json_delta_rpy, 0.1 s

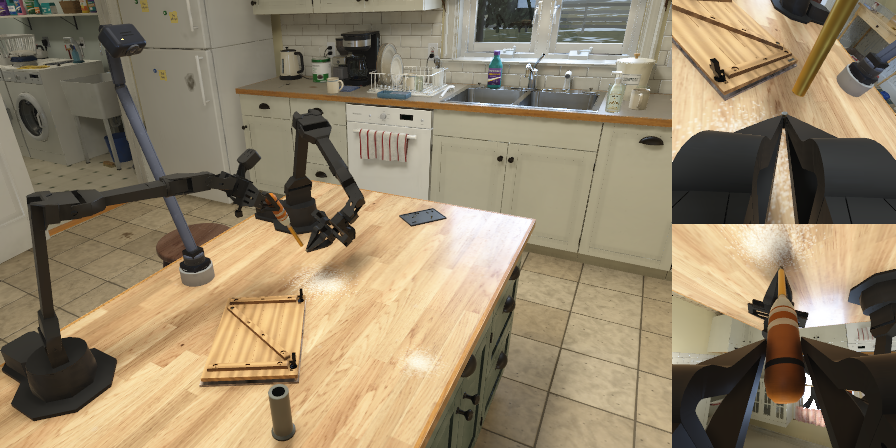R 276 67 270, 34 75 -57, -93 37 -7, 31. L 323 152 106, -42 -71 -57, -91 30 29, 1. Camera 1051 -849 784, -48 76 -44, 86 51 -5

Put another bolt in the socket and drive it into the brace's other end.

{"right": {"grip": 0.40}, "left": {"position": {"x": -0.2, "y": -0.5, "z": 1.0}, "grip": 0.00}}
